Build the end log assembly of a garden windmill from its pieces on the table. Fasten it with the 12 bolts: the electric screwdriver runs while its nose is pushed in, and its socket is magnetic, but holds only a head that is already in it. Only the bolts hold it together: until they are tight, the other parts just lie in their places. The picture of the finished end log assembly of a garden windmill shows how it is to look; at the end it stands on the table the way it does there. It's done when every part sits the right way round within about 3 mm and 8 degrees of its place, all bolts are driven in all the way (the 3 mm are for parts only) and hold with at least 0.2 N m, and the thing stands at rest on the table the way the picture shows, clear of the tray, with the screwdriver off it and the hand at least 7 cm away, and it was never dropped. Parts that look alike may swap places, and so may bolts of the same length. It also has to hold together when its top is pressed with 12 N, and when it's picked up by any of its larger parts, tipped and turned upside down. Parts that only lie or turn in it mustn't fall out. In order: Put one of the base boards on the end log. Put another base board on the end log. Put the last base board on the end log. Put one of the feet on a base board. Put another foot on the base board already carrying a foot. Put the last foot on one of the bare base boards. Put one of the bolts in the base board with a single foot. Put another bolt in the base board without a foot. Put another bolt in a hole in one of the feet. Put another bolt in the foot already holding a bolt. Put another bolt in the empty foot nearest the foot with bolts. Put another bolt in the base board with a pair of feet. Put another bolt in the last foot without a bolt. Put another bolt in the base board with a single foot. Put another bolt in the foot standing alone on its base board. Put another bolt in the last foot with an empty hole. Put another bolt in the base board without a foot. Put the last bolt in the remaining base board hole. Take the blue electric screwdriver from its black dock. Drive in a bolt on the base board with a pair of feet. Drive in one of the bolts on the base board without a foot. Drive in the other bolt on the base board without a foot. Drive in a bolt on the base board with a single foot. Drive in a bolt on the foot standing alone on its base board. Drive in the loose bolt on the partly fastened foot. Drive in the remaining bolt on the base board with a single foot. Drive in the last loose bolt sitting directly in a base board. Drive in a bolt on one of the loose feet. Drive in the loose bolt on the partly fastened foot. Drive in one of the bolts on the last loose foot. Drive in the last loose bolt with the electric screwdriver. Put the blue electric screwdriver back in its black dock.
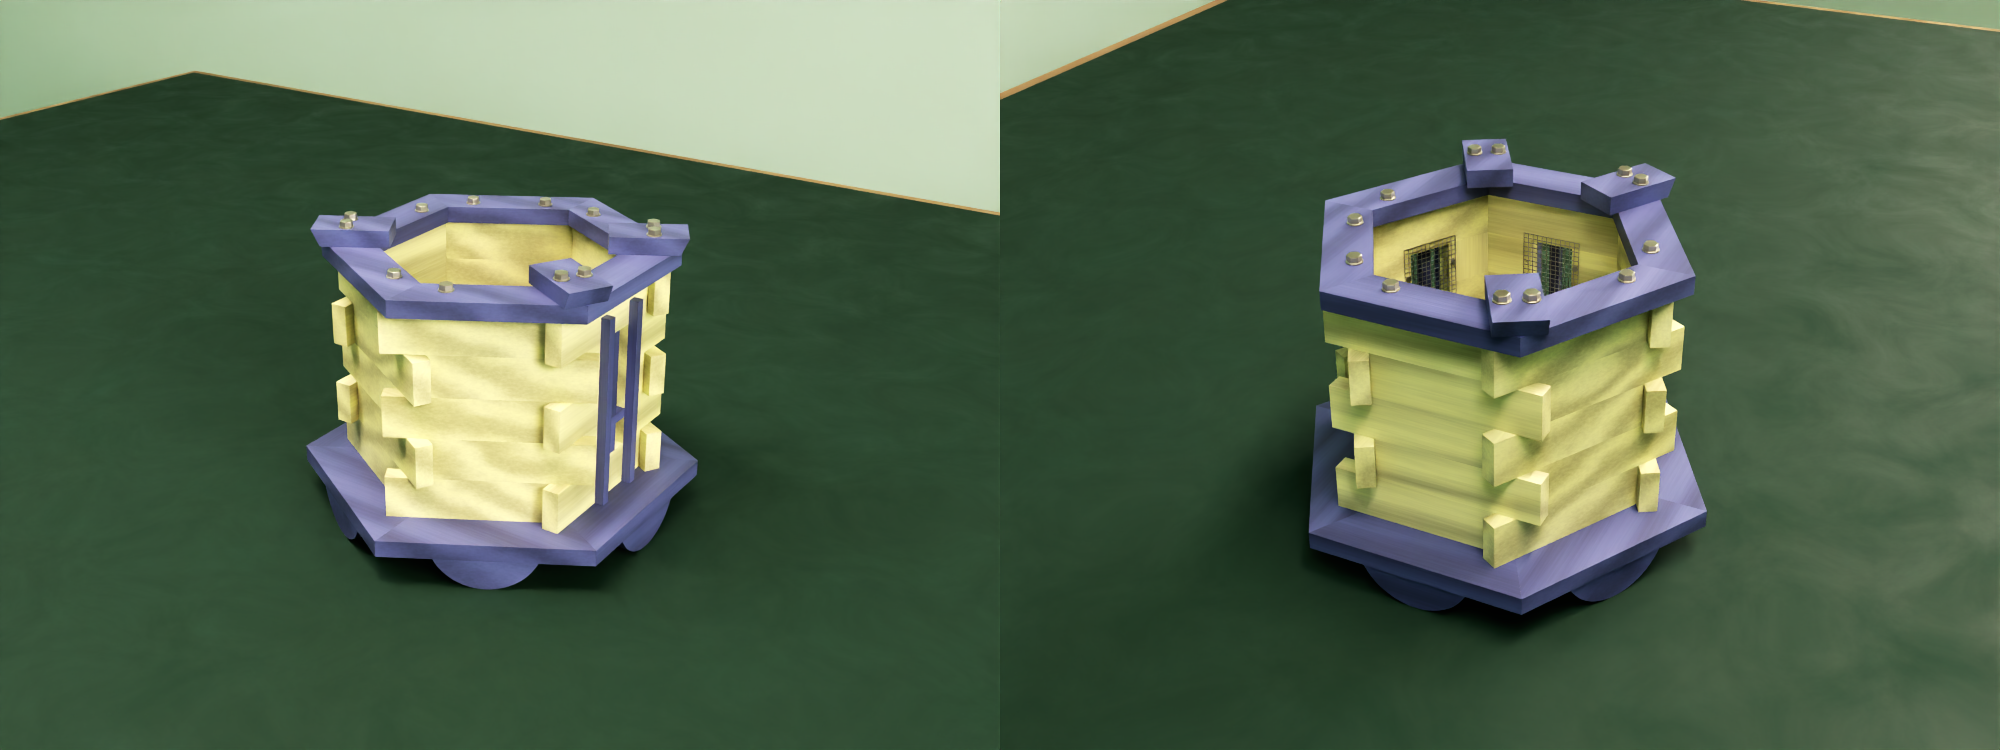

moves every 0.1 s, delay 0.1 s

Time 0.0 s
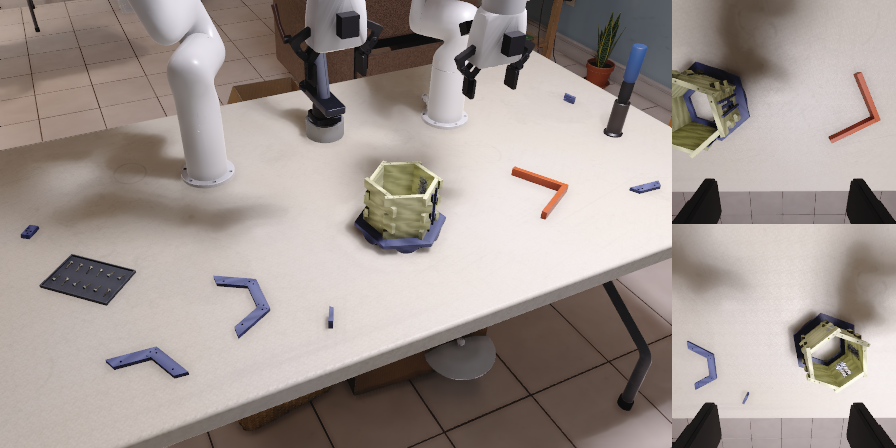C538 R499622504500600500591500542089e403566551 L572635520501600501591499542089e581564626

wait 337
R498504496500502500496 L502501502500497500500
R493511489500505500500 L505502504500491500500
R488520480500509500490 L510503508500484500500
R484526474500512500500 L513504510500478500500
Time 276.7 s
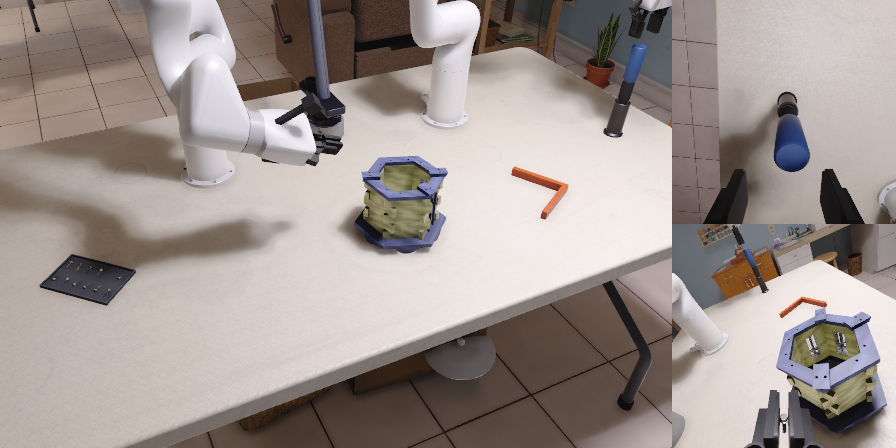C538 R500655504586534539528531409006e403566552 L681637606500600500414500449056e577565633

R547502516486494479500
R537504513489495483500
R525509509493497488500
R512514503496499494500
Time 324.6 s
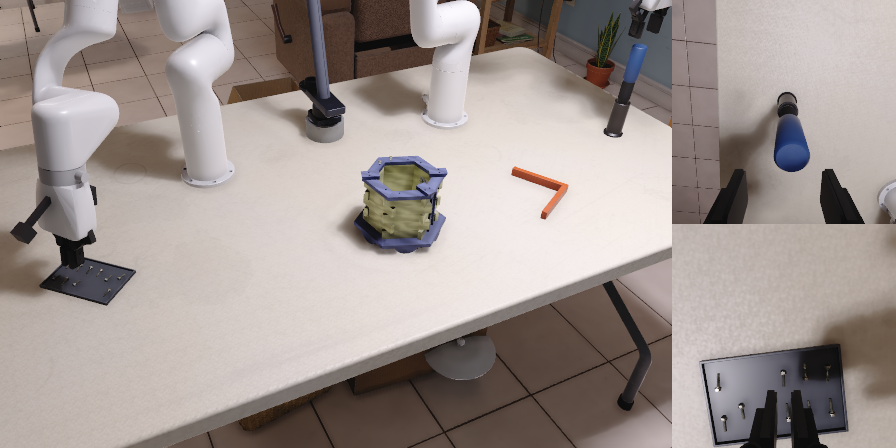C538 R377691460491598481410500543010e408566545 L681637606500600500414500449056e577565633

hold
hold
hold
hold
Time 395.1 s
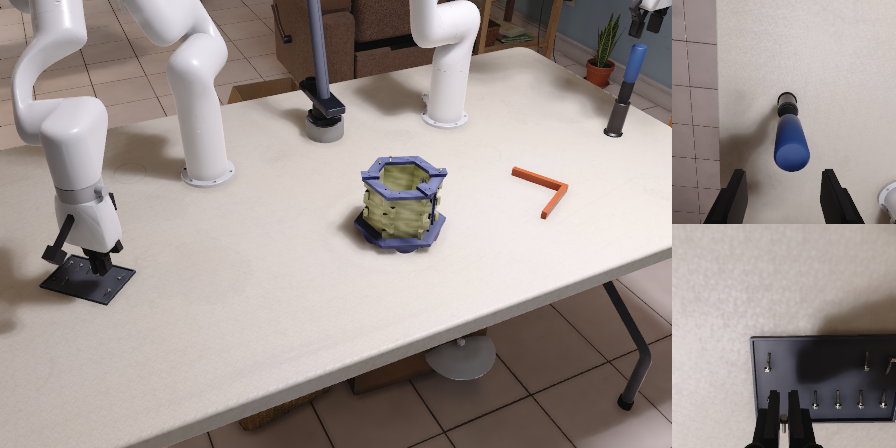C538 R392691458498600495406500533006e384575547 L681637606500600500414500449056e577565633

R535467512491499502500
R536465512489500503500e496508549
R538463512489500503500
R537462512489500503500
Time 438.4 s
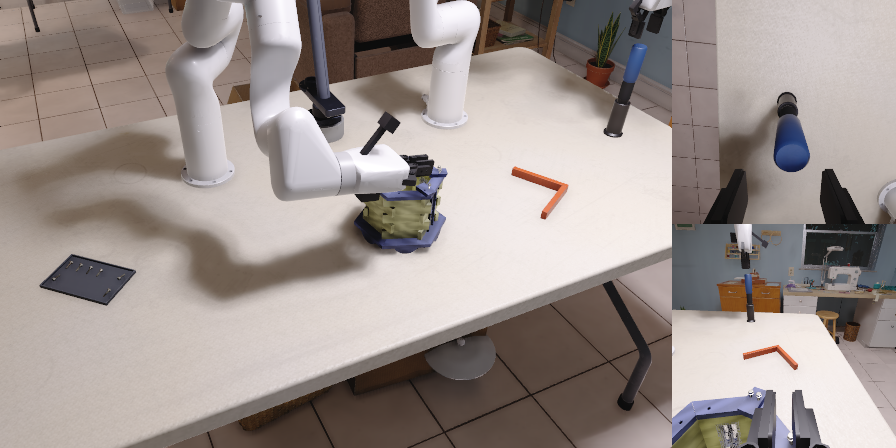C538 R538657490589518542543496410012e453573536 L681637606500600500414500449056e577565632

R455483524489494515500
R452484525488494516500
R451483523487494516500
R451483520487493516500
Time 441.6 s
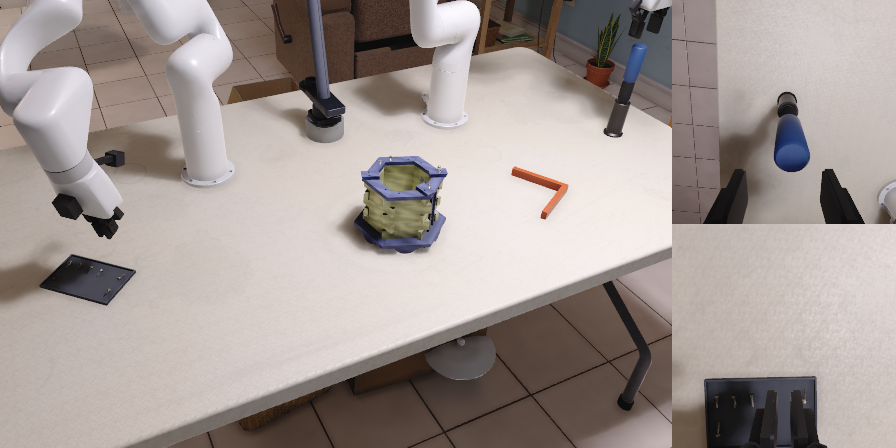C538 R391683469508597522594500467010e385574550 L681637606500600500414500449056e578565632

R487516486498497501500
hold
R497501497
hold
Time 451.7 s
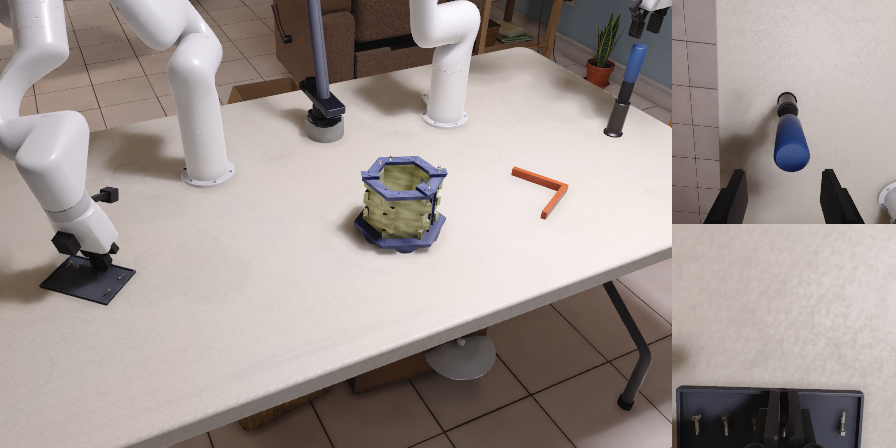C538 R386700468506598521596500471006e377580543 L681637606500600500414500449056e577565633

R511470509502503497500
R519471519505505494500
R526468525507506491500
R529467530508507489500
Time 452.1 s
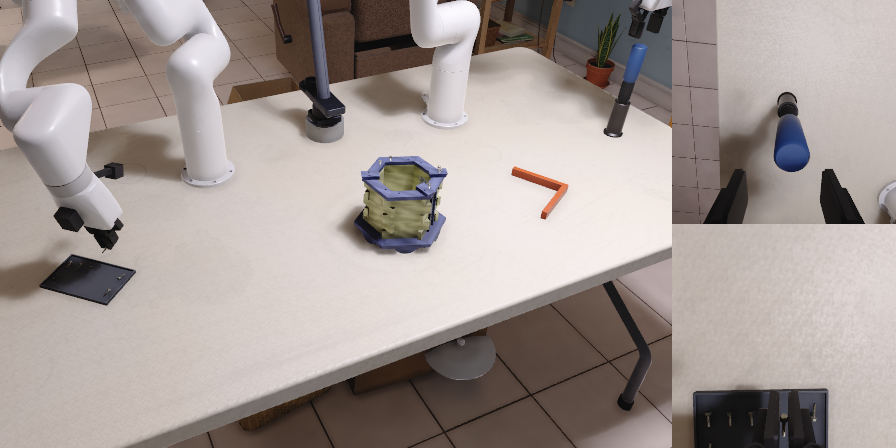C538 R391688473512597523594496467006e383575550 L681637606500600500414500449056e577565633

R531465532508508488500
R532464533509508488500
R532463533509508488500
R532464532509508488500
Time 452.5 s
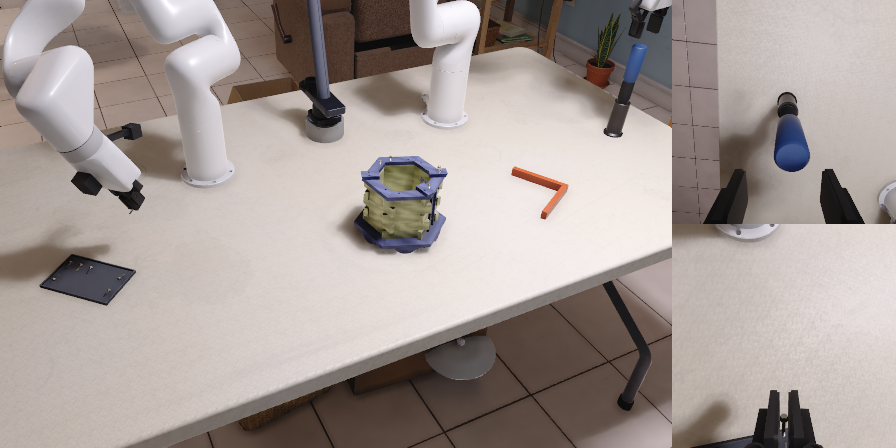C538 R404673486529591530589486456006e383576564 L681637606500600500414500449056e577565633

R533467530509508488500
R535470527509508488500
R541476524510507489500
R545482519510507489500
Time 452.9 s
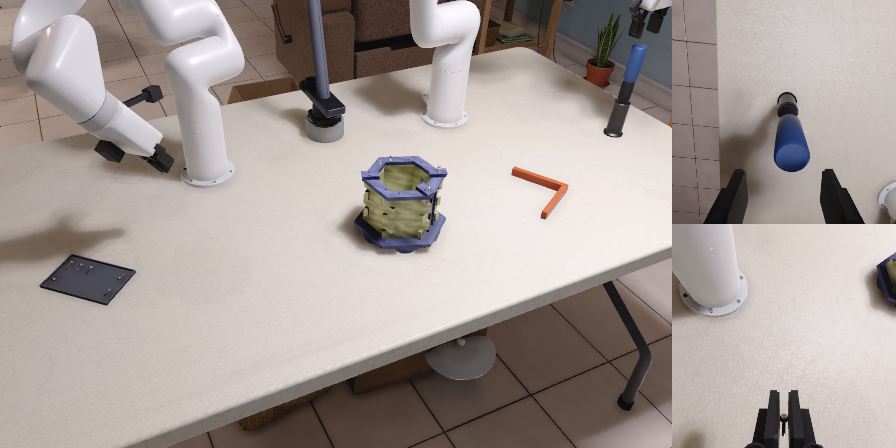C538 R418660498546581536580479444006e382580577 L681637606500600500414500449056e577565633

R552489515510507489500
R555493510509508488500
R558496509509507489500
R558497508510507489500
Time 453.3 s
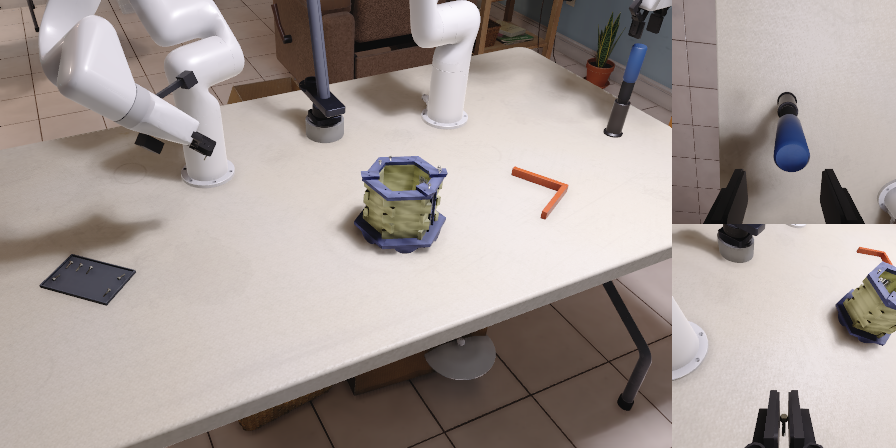C538 R439656503560568541571477434006e380582578 L681637606500600500414500449056e577565633

R559497508510506489500
R558498507510507489500
R558499507510507489500
R556501505511507489500
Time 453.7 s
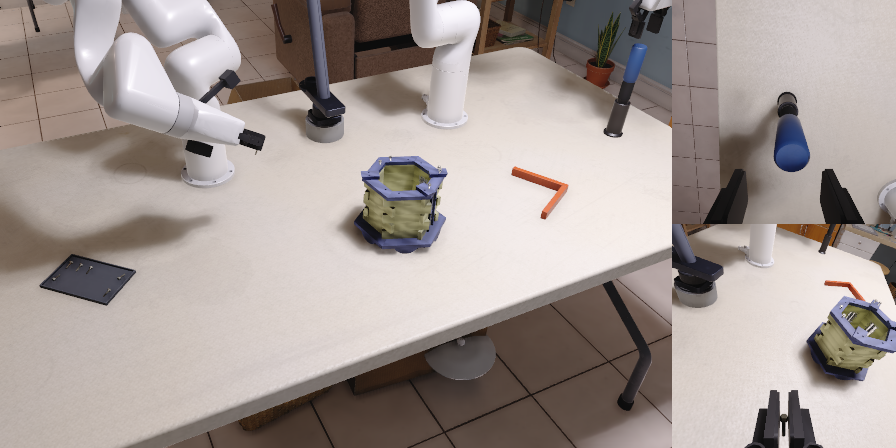C538 R462655507572553544562478425006e378581571 L681637606500600500414500449056e577565632

R556501503511506489500
R554500499511506490500
R553500494510506490500
R551500488510506490500
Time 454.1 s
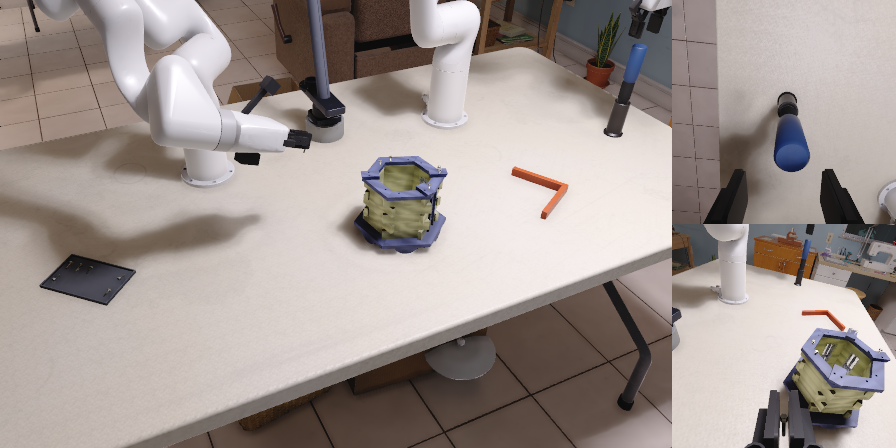C538 R485655507581535546554482418006e378578554 L681637606500600500414500449056e577565632

R550501482511505490500
R549502477511505490500
R549503471511505490500
R548503469511505491500
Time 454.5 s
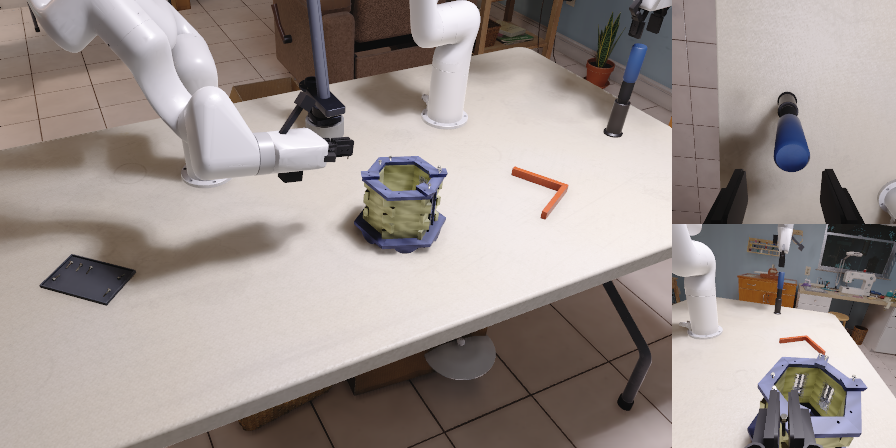C538 R506655500588516545547488413006e385579528 L681637606500600500414500449056e577565632

R545503470511505491500
R541504475510504492500
R530509481507503495500
R519513489504502497500
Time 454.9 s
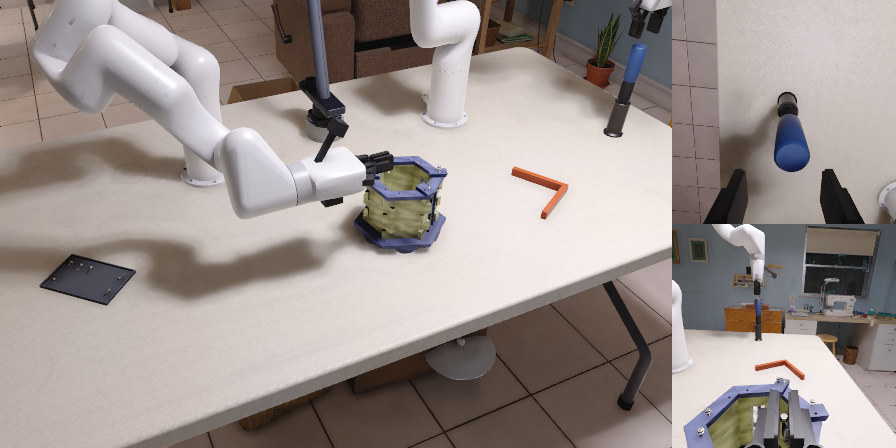C538 R523656489591498542542496409006e391593503 L681637606500600500414500449056e577565632

R509517495
R503518499501501500500
R501511500
hold
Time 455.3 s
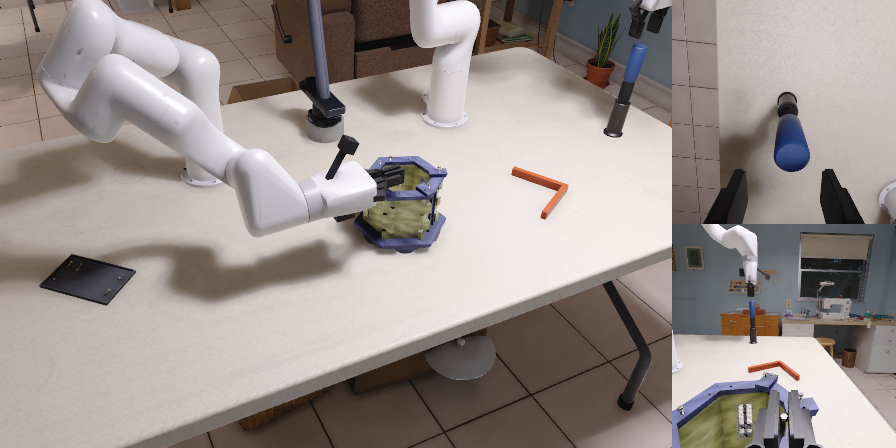C538 R527663487591495541541498409006e393601495 L681637606500600500414500449056e577565633

R500500500500500500500
hold
hold
hold
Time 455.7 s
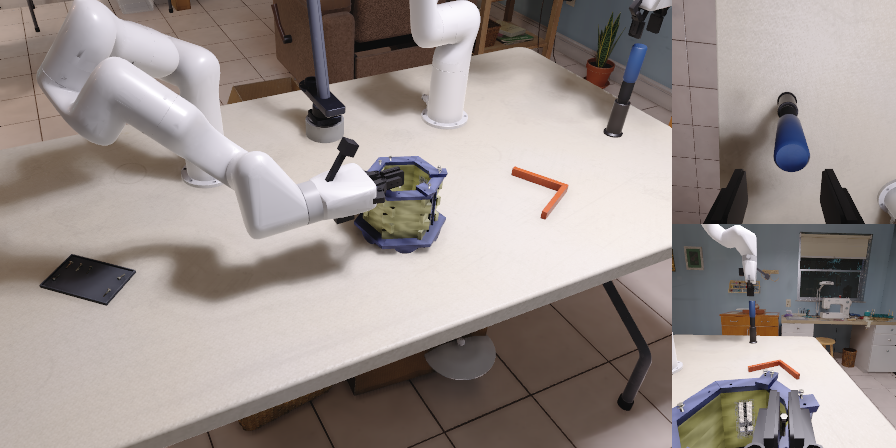C538 R527663487591495541541498409006e393602495 L681637606500600500414500449056e577565633

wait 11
R500501500
R500503499
R500505499
R500506498
R500505499
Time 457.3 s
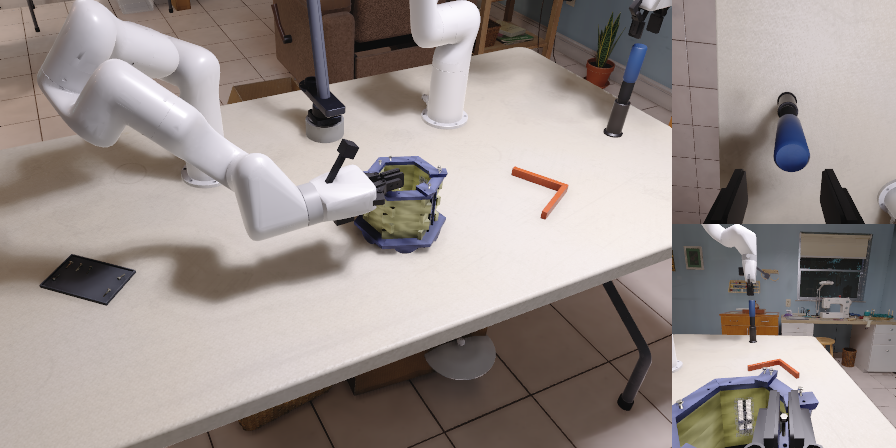C538 R527664487591495541541498409006e393603495 L681637606500600500414500449056e577565633

R500505499
R500504500
R500504500
R500504500
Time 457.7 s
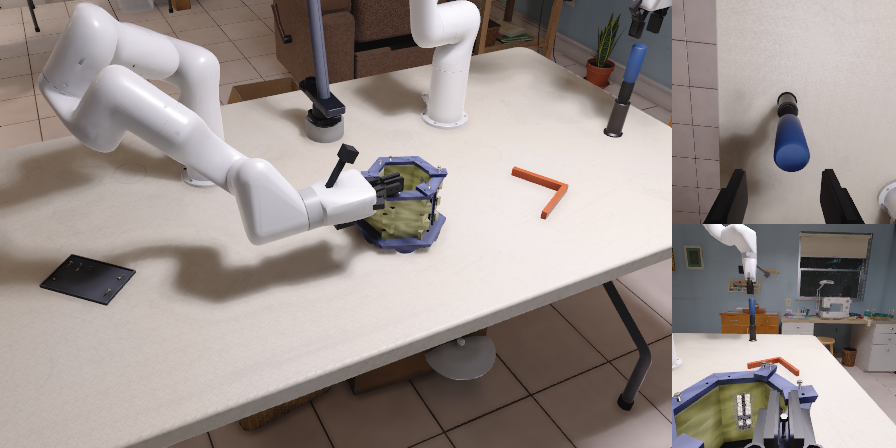C538 R527666487591495541541498409006e394604494 L681637606500600500414500449056e577565633

R500500500
hold
hold
hold
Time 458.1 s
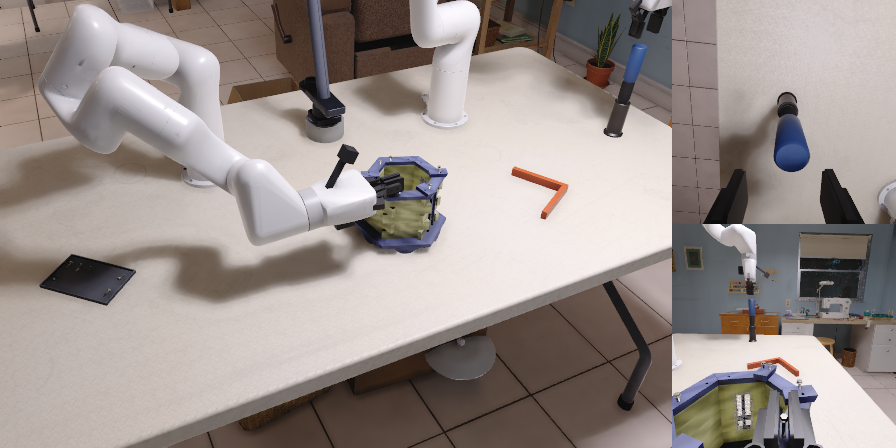C538 R527666486591495541541498409006e394605493 L681637606500600500414500449056e577565633

hold
hold
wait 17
R499501499
R499502499
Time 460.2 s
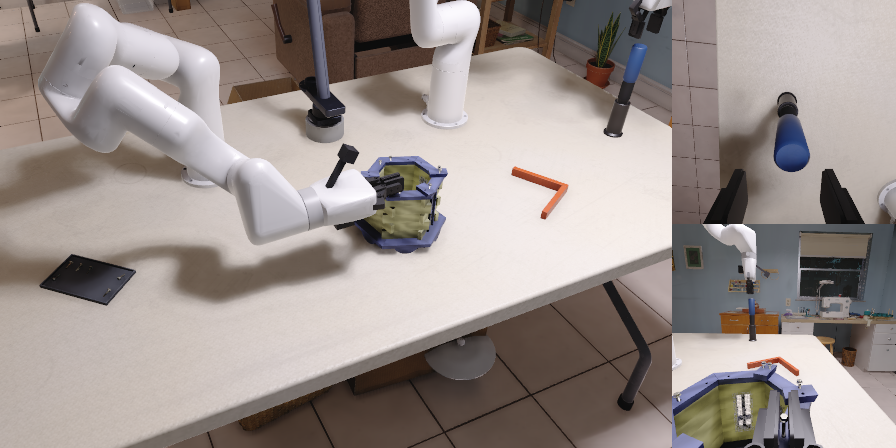C538 R527666487591495541541498409006e394604494 L681637606500600500414500449056e577565633

hold
R500502499
hold
hold
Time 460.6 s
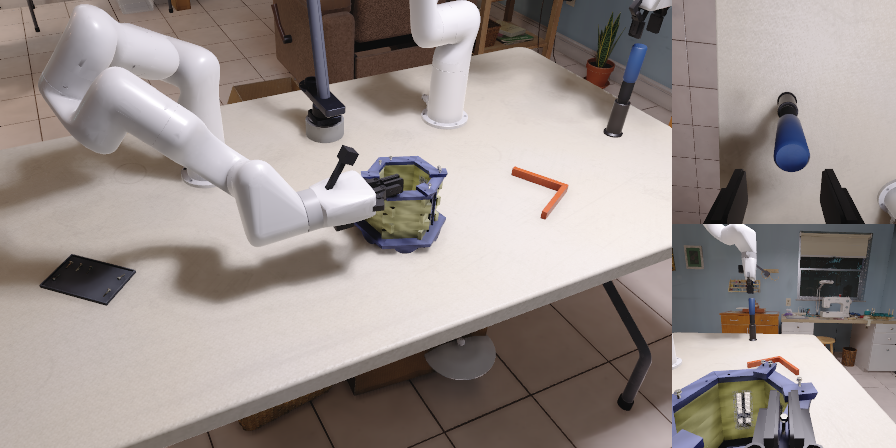C538 R527667486591495541541498409006e394605493 L681637606500600500414500449056e577565633

R500501500
R500502500
hold
R500502500
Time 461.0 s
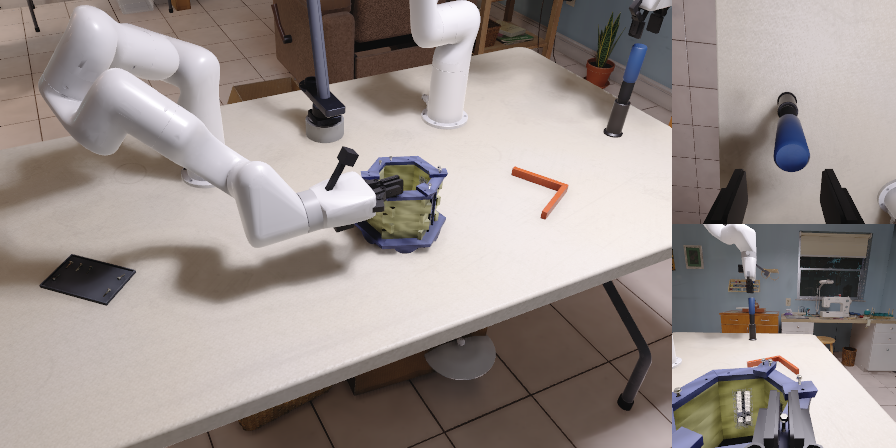C538 R527667486591495541541498409006e394605493 L681637606500600500414500449056e577565633

hold
hold
hold
hold
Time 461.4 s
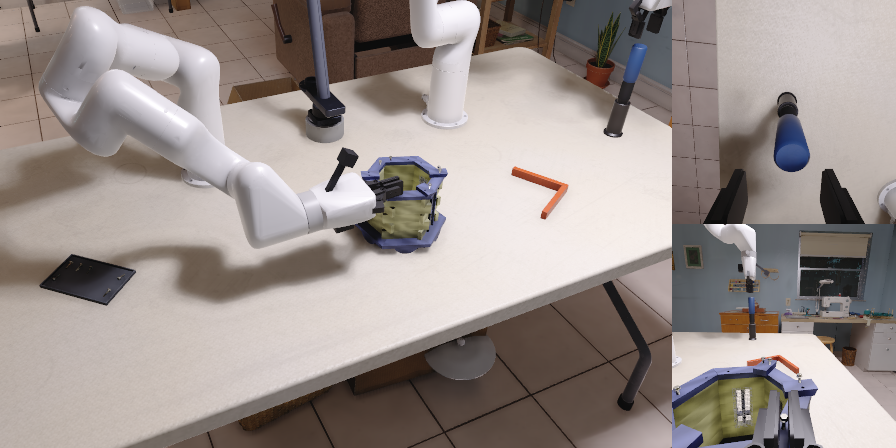C538 R527668486591495541541498409006e394606493 L681637606500600500414500449056e577565633

hold
Re470545496
hold
hold
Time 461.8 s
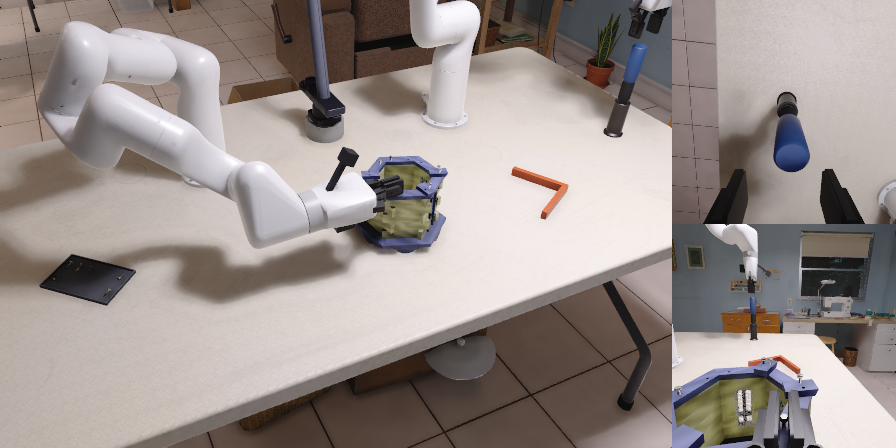C538 R526668486591495541541499409006e389612492 L681637606500600500414500449056e577565632

R500498500
hold
R500500500
R500499500500499500500
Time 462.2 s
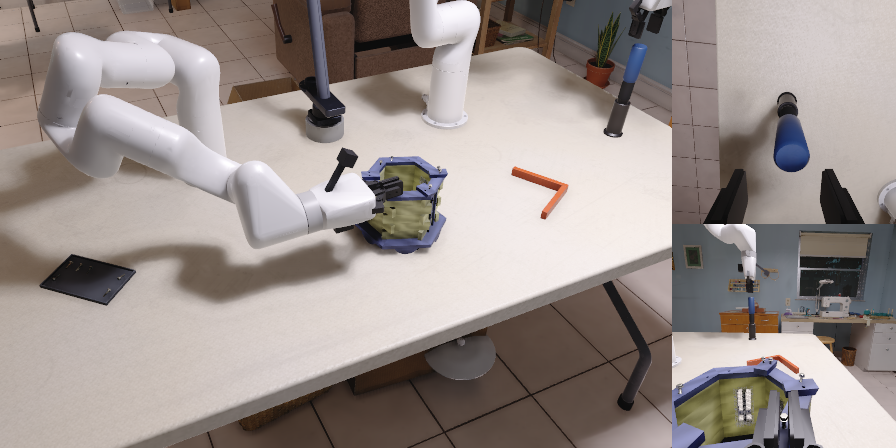C538 R527668486591495541541498409006e386617492 L681637606500600500414500449056e577565632

hold
R500500500
hold
hold
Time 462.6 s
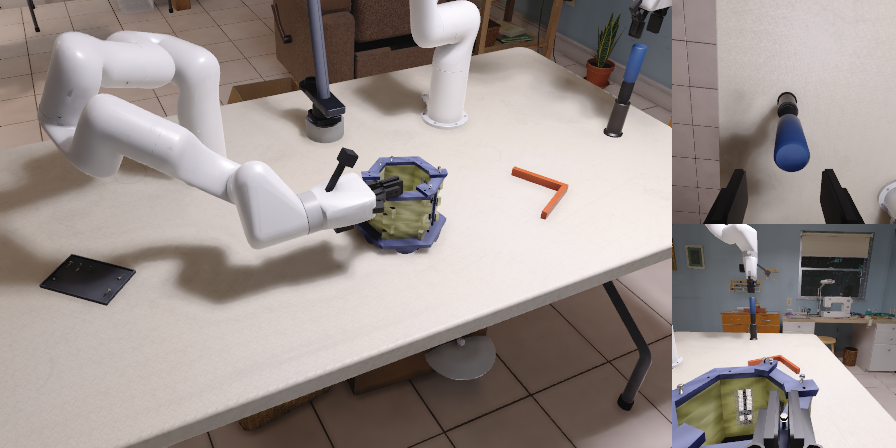C538 R527668486591495542541498409006e386617492 L681637606500600500414500449056e577565633

hold
R500500500500500500514
R500500500500500500506
hold
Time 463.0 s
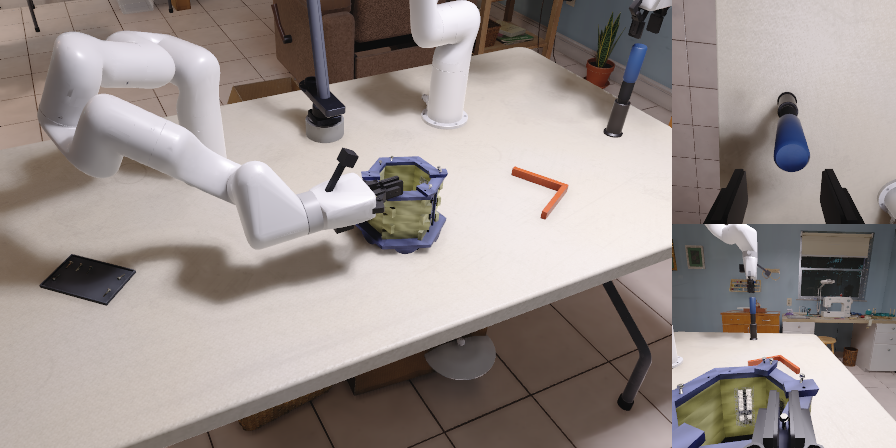C538 R527668486591495542541498409010e386617492 L681637606500600500414500449056e577565633

hold
hold
hold
hold
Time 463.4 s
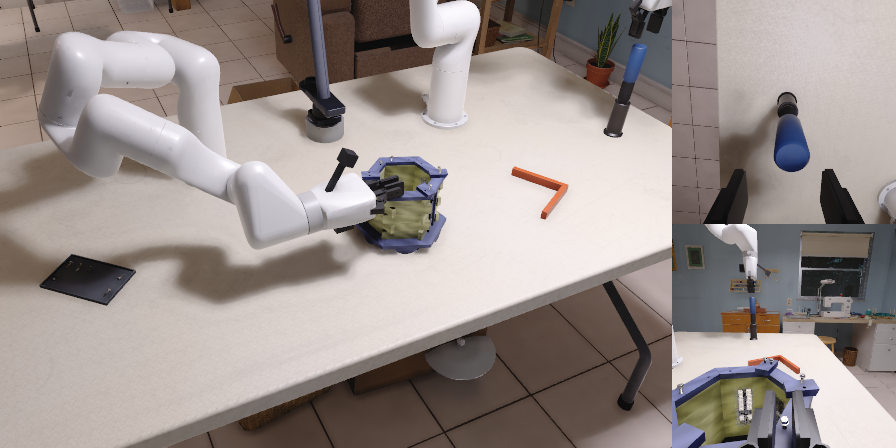C538 R527668486591495542541498409012e386617492 L681637606500600500414500449056e577565633

hold
hold
hold
hold
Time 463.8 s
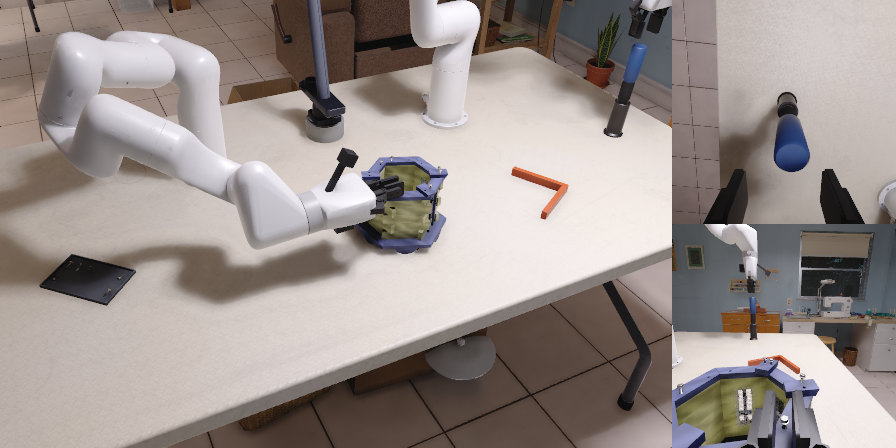C538 R527668486591495542541498409012e386617492 L681637606500600500414500449056e577565633

hold
hold
hold
hold
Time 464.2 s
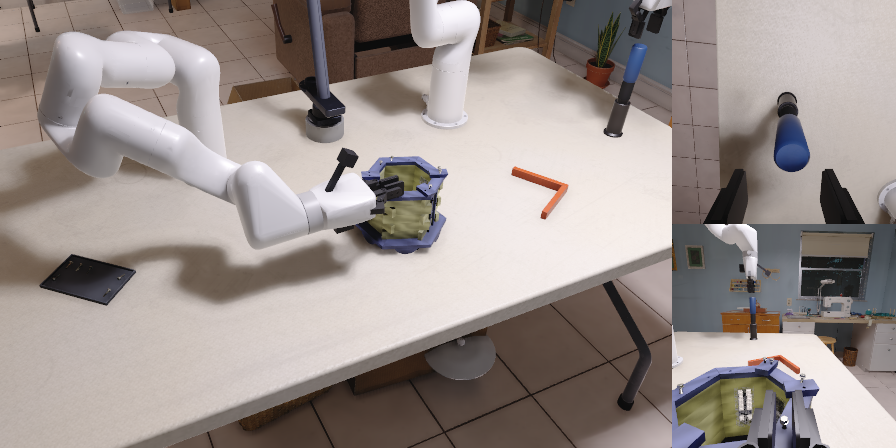C538 R527668486591495542541498409012e386617492 L681637606500600500414500449056e577565633

hold
hold
hold
hold
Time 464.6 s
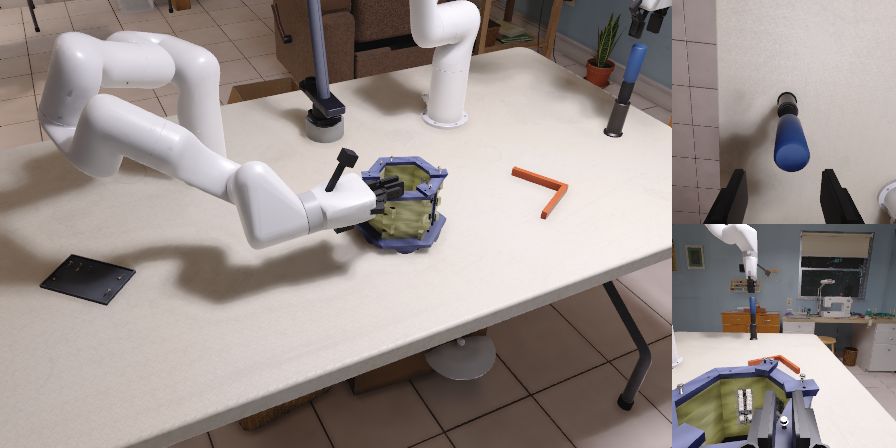C538 R527668486591495542541498409012e386617492 L681637606500600500414500449056e577565633

hold
hold
hold
hold
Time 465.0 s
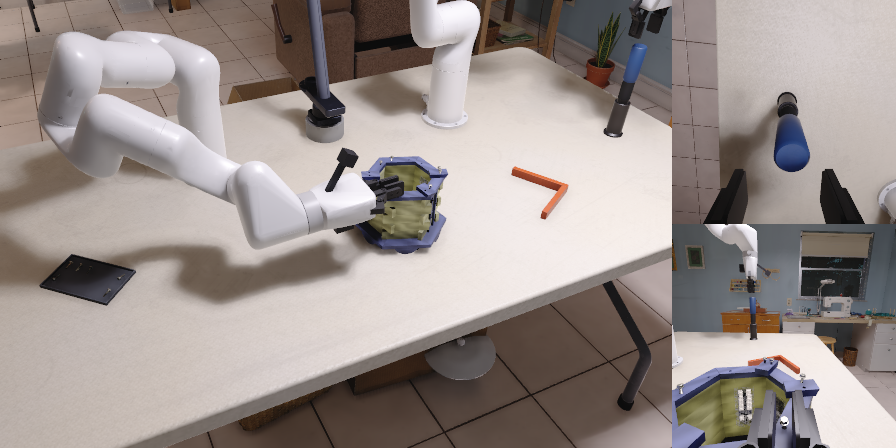C538 R527668486591495542541498409012e386617492 L681637606500600500414500449056e577565633

hold
hold
hold
hold
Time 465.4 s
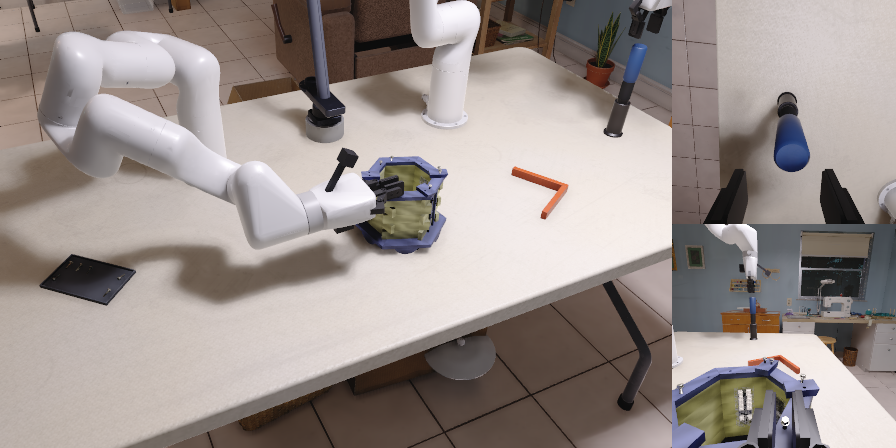C538 R527668486591495542541498409012e386617492 L681637606500600500414500449056e577565633

hold
hold
hold
hold
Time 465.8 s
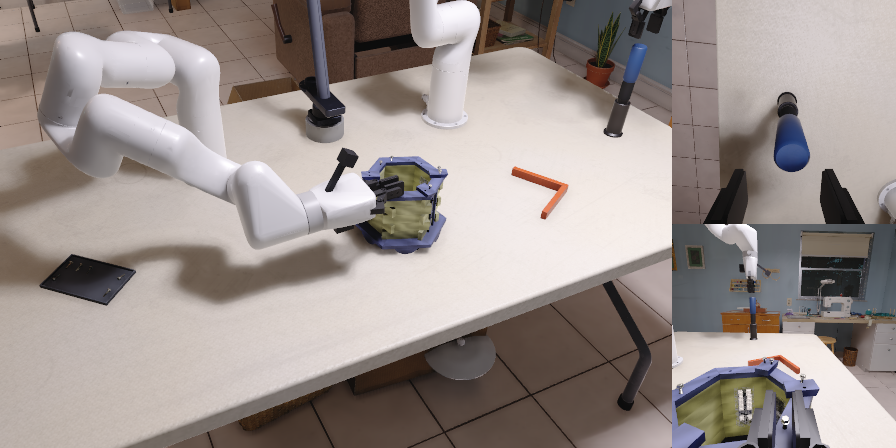C538 R527668486591495542541498409012e386617492 L681637606500600500414500449056e577565633

hold
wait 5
R500492500
R498481500
R489478499497500502500
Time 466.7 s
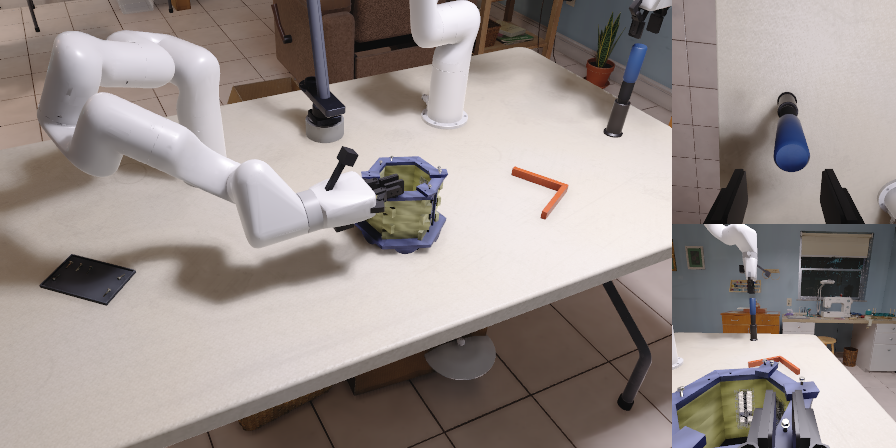C538 R526665486591495541541498409012e386616492 L681637606500600500414500449056e577565633

R475485497494499505500
R462492494491498507500
R453496494490497509500e488458538
R448498493489496510500
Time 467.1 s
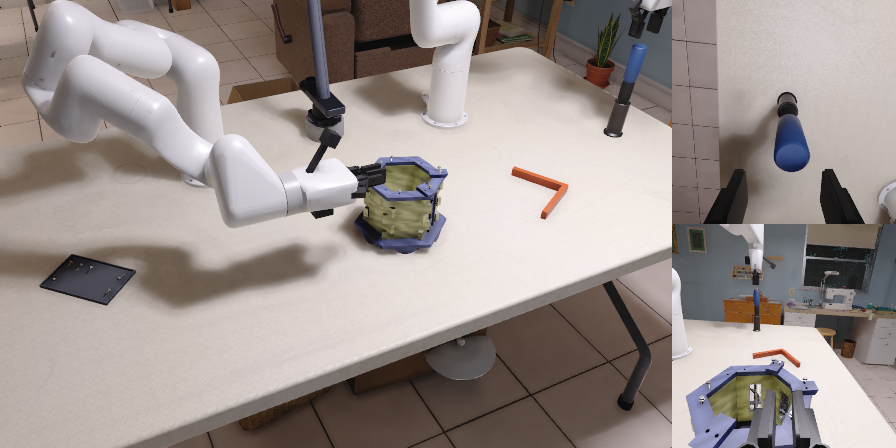C538 R515660485590506543543493410012e381605501 L681637606500600500414500449056e577565633

R447498493488495510500
R446499492488495510500
R445499492488495511500e502471540
R446501492489494510500
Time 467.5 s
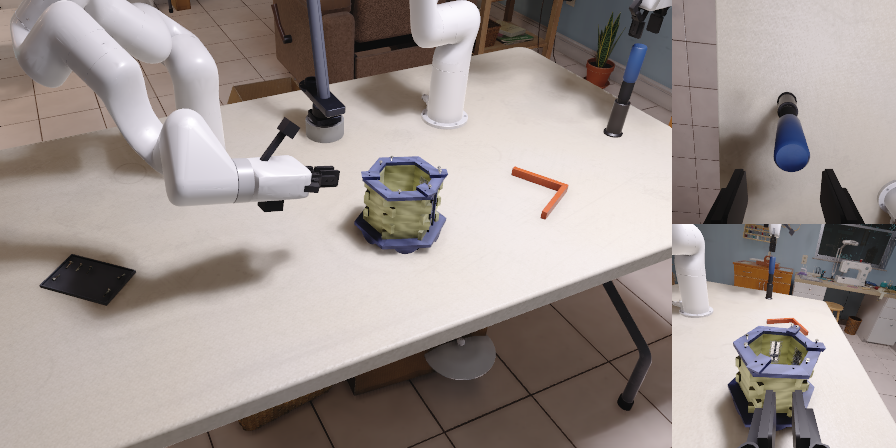C538 R493659481586526544549484414012e377590519 L681637606500600500414500449056e577565633

R446502492489494510503
R446503493489494510500e507483527
R446500492489493511500
R446500492489493511496
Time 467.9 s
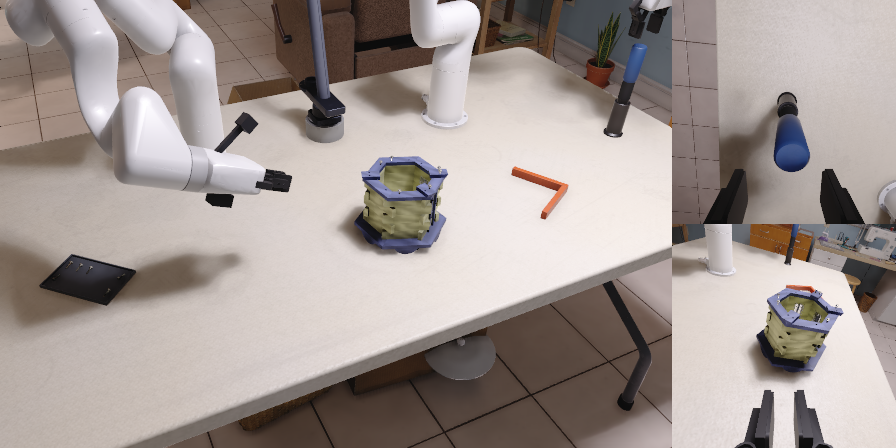C538 R471660478578545544557479421015e379581533 L681637606500600500414500449056e577565633

R444501491489493510500
R445501493490493510500e507492516
R443500492490493511500
R444500492490492511500
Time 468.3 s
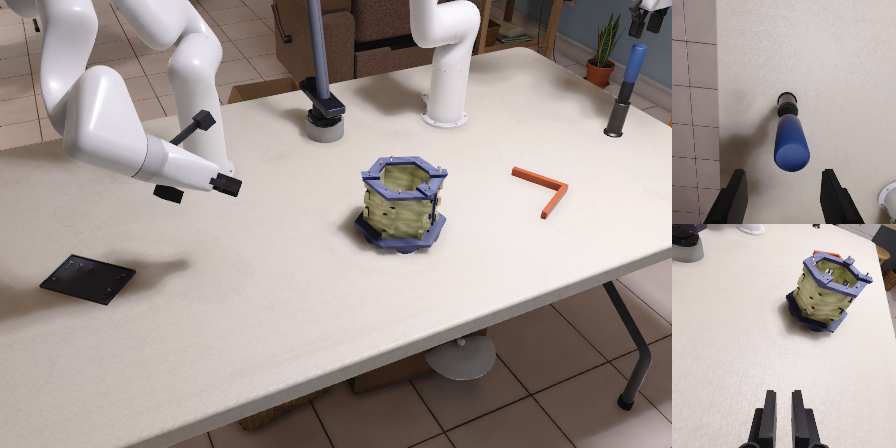C538 R448660475566563542567476430011e382577542 L681637606500600500414500449056e577565633

R444501492490492511500
R445504492490491511500e506496508
R447507493491491511500
R449513493491491511500
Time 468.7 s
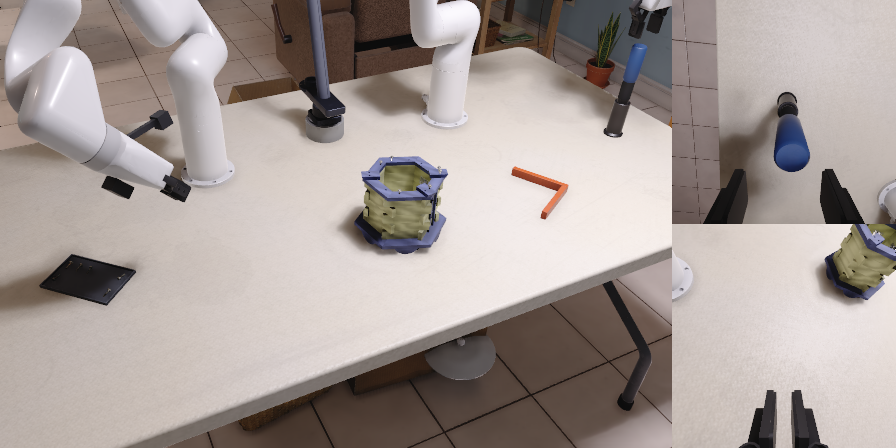C538 R426662472551577538578478441011e384575547 L681637606500600500414500449056e577565633

R450517493491492511500
R452523494491491512500
R454528494492491512500e503498497
R454533493492491512500
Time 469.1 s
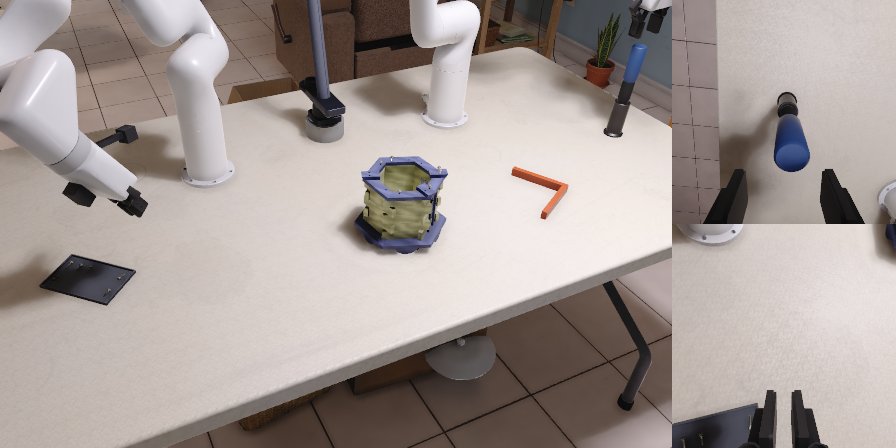C538 R406669469534588533587484453011e384574548 L681637606500600500414500449056e577565633

R457535492492491512500
R458535492492491512500
R460534493492491511500
R464527494493493509500
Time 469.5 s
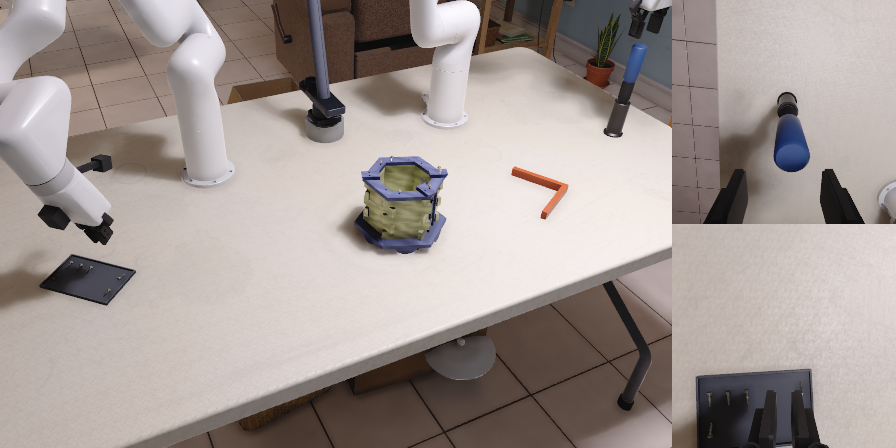C538 R388683466516595527594494465011e383575545 L681637606500600500414500449056e577565632

R474520496494494507500
R485512497496496505500e502499498
R494506499
hold
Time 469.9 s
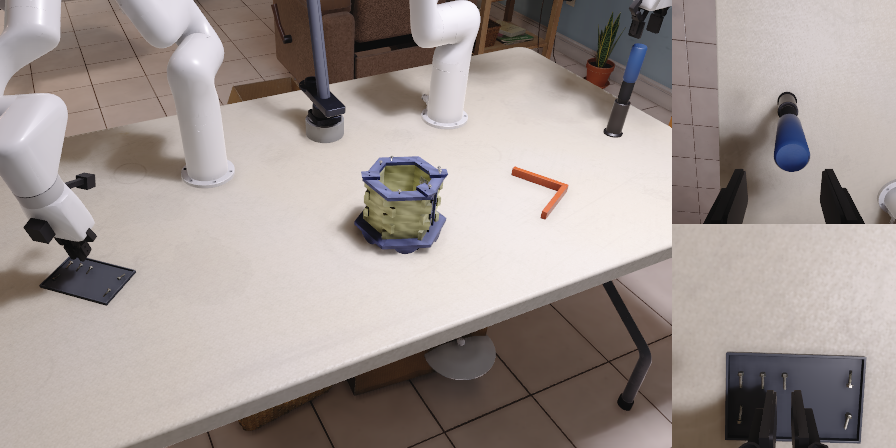C538 R378691465507597522596500472011e381577544 L681637606500600500414500449056e578565632

hold
hold
hold
R500500500
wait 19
R500502501
R502507506
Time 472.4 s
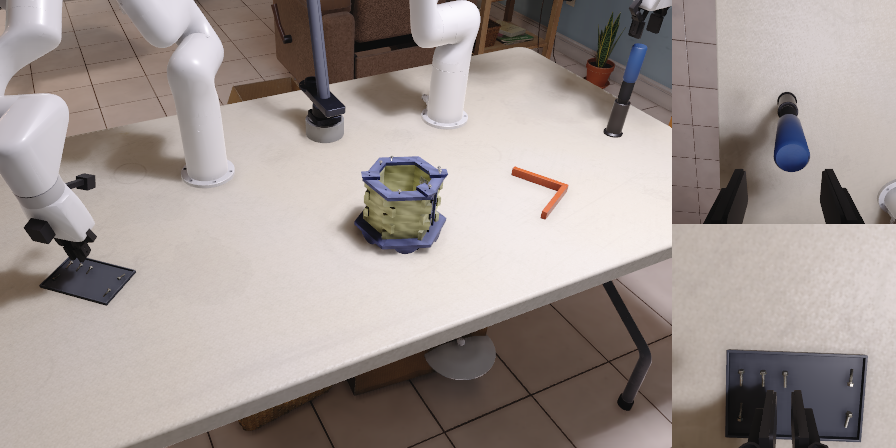C538 R378691465506598521596500472011e381577544 L681637606500600500414500449056e577565633

R503513511
R504514513500499501500
R503513510
R503512507
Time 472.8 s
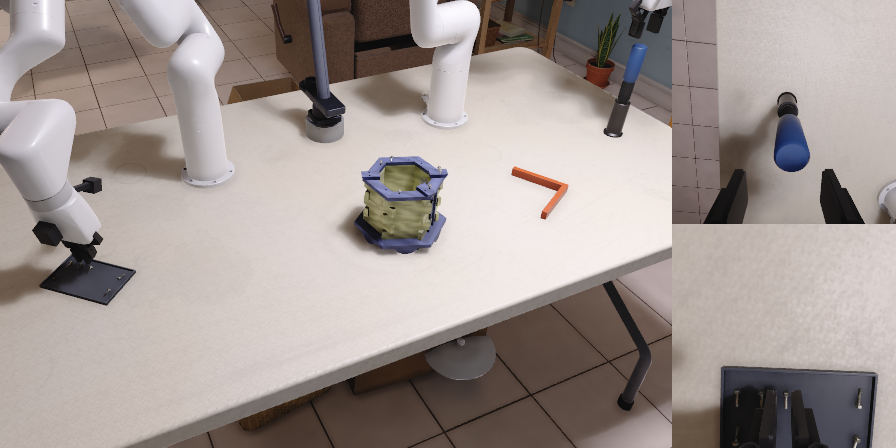C538 R380695469505598521596501473011e381577545 L681637606500600500414500449056e577565633

R501510503
R501506501
hold
R500500500
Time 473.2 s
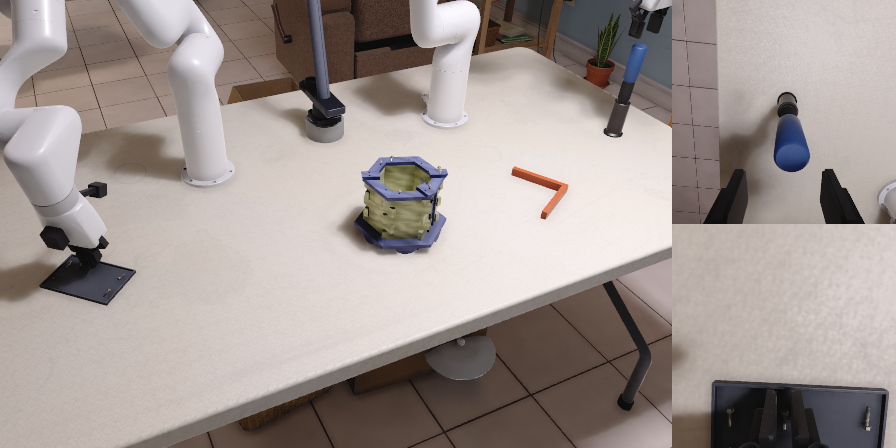C538 R380699470505598521596501473011e380577544 L681637606500600500414500449056e577565633

hold
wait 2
R500502500
R500503500
R501503500
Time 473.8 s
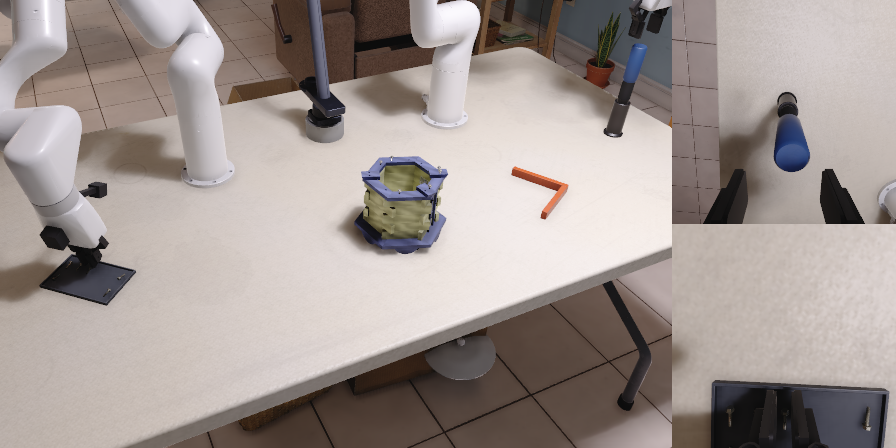C538 R380699470505598521596501473011e380578544 L681637606500600500414500449056e577565633

R501502500
R500503500
R499503500
R499503500
